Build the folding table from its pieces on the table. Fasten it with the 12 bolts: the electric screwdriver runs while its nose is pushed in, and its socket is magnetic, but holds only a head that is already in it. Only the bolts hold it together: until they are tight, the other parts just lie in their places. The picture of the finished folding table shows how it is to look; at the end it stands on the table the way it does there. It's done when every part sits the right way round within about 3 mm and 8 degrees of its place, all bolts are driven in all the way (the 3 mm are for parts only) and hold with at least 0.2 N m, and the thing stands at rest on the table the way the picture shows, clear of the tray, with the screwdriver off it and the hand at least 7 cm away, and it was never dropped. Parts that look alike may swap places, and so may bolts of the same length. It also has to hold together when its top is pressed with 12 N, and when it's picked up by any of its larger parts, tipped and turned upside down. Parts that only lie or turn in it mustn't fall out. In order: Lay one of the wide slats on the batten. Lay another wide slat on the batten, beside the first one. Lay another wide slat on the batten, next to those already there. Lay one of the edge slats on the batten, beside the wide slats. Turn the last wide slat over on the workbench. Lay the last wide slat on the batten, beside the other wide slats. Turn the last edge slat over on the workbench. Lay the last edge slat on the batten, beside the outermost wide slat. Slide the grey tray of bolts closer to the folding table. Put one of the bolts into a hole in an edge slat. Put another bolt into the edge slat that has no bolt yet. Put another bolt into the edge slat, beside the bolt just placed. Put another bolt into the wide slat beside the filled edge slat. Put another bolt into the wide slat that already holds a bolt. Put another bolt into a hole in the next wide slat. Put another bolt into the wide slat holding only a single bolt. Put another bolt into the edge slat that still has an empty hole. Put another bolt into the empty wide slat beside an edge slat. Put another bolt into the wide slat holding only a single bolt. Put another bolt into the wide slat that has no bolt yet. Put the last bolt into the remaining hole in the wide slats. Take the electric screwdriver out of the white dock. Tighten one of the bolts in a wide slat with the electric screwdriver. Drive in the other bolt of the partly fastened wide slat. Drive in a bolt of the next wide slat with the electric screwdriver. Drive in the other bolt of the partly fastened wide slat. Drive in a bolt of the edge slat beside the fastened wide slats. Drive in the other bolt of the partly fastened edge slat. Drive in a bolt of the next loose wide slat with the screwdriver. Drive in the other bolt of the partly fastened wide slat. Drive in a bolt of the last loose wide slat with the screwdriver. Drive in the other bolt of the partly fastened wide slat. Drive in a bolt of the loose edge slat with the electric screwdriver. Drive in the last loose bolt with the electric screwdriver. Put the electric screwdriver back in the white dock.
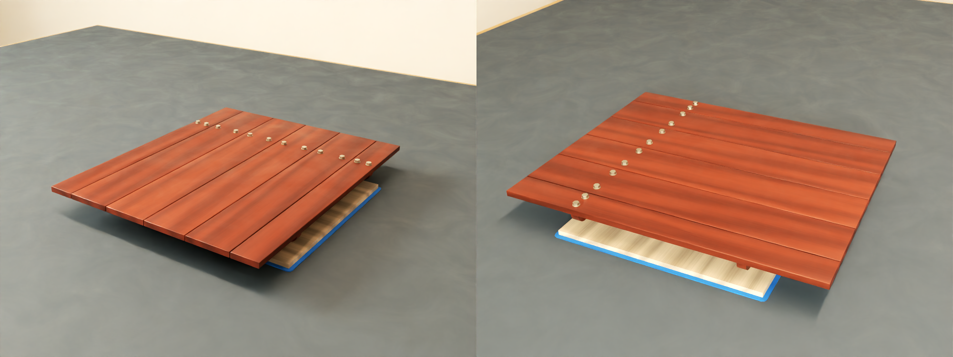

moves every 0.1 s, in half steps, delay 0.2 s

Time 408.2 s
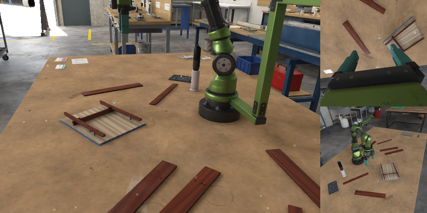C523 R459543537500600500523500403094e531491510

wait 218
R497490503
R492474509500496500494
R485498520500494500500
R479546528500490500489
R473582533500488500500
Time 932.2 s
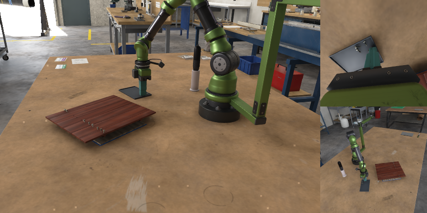C523 R477616545500600500539500408000e524499527

R481486492512500474500
R485490494511500478500
R490494498507500486500
hold
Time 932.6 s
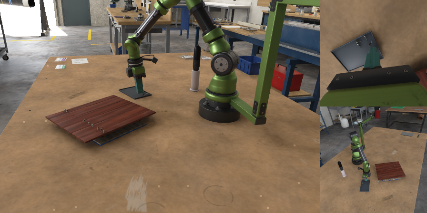C523 R474612544515599506539500408000e519501523

hold
hold
hold
hold
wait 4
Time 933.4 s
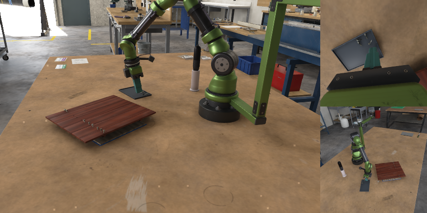C523 R473612544519598508539500408000e516502522

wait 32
R500496500498508501500
R501488502497526505500
R503480503498546510500
R503480503497564515500
R504482505500574518514
R504484502502578519506
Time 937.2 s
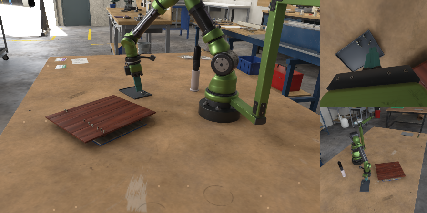C523 R473610544517598505527500404000e518501522

R504484502505580519500
R503486503508580519500
R504486505510580518500
R505488503513578515505
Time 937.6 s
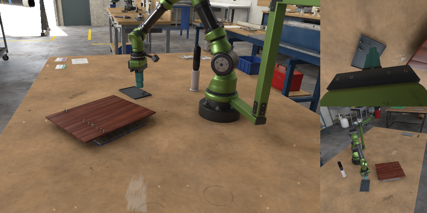C523 R474606545502600500464501407005e525496519

R505490503513578513500
R504492502516580510500
R504494502518580509506
R504496502519580505500
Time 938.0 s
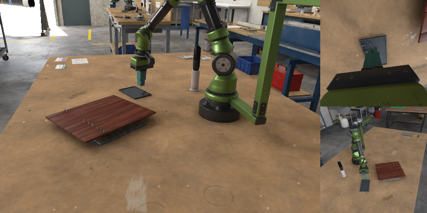C523 R475603546493599510418500443002e529493512

R505500503520582502500
R505500503521582501500
R505502503520580496503
R505502503519580495500
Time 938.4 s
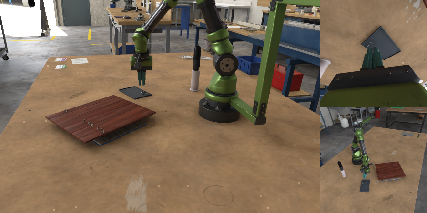C523 R476602546501596527400501499006e525493503

R505504503519580492500
R504506502517580489500
R503508500514580486500
R504510502511578485500
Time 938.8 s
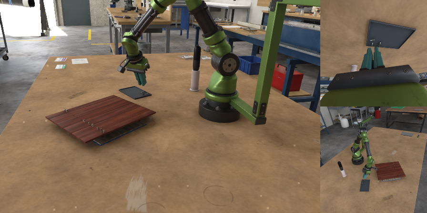C523 R477603547524591534417500556008e514500496

R505510503509578482505e439560524
R506512501506580482500
R506514501503578482503
R504516502500574482500
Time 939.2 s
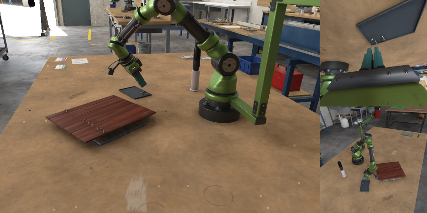C523 R478605547551584519464500593008e500512497

R504518502497564484500
R503524500498542488500
R502522499499522496500
R500512497499508498500
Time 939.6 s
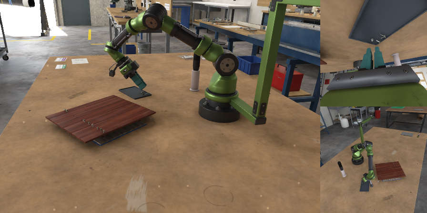C523 R479608548564576488518500598011e491526507

R500504500500502500500
hold
hold
hold
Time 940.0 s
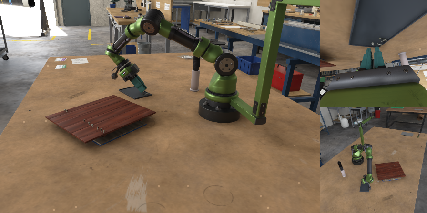C523 R479611547564574481528500596011e489529510

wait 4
R502502499
R502510499
R502516499
R501516502
R501512502
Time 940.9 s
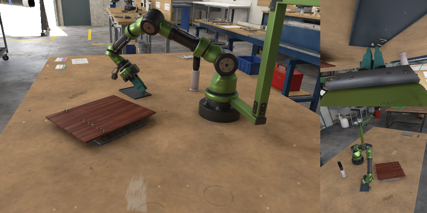C523 R479611547564574481528500596011e489530510

R500510500
hold
R500504500
R500504500500500500489
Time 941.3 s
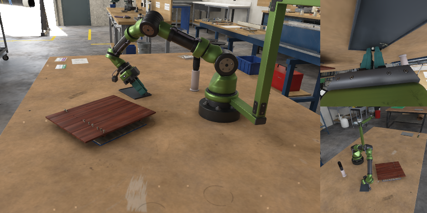C523 R480615548564574481528500596011e488531510

hold
hold
hold
hold
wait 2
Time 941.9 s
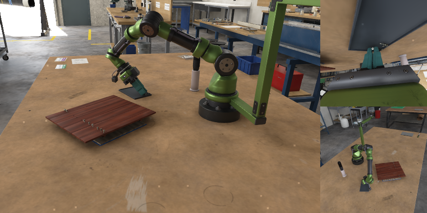C523 R479615548564574481528500596006e488531510

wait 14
R492490494501498504500
R481470487502498509500
R463458471504494517500
R447460451507490528500
R436466438509488536500
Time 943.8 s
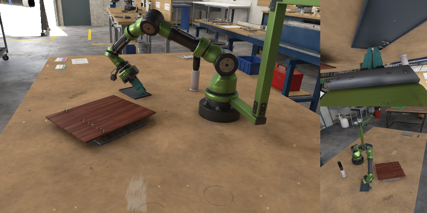C523 R478612546562576482527500596006e489529508

R431474435509490539500
R427482430506490539500
R426490426505488537500e531466459
R428496422505488537500
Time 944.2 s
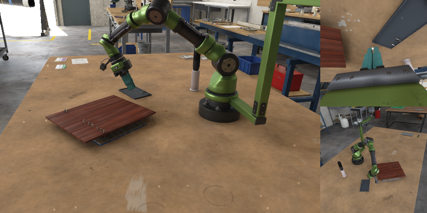C523 R467605536546589491520500598006e496518497

R431498419504490536500
R431498419504490533500
R428498419504490533500
R430496418501490533500
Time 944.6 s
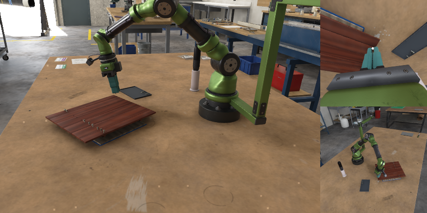C523 R449603517517599498511501599006e502512488

R436496416500492531500
R439498413501492530500
R440502412501492530500
R445504414500492528500
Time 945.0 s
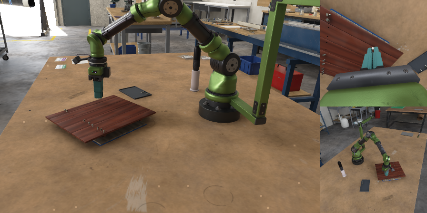C523 R434603499493600500504501600006e505511480

R450504420499492527500
R460510439498494520500
R474516462500496513500
R486516483
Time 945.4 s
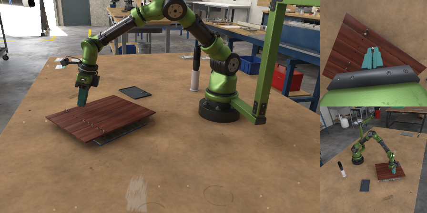C523 R422603481473596499498500600006e507513472

R496506495500498503500
hold
hold
hold
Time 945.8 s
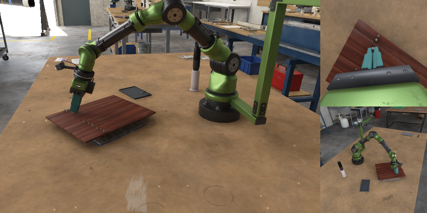C523 R418606476467594498495500600006e506515470

hold
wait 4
R497500500
R493502498
R490504500
